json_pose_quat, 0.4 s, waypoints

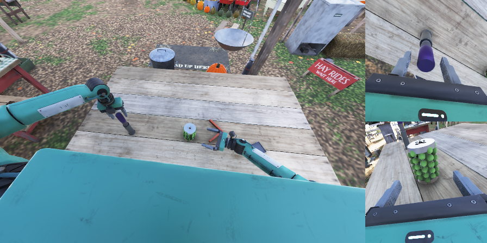R 468 -101 73, 26 95 -17, 96 -27 0, 110. L 476 422 210, 0 0 -100, 35 -93 0, 62. Base. Camera 123 9 792, 52 6 -85, 12 -99 0
{"right": {"position": [0.468, -0.101, 0.073], "rotation": [0.391, -0.611, -0.462, -0.511], "gripper": 0.110}, "left": {"position": [0.476, 0.422, 0.210], "rotation": [0.001, 0.984, 0.180, -0.002], "gripper": 0.062}, "base": [0.000, 0.000, 0.000]}

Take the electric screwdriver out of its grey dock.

{"right": {"rotation": [0.391, -0.610, -0.462, -0.511]}, "left": {"position": [0.475, 0.422, 0.172], "rotation": [0.001, 0.984, 0.180, 0.000]}, "base": [0.000, 0.000, 0.001]}
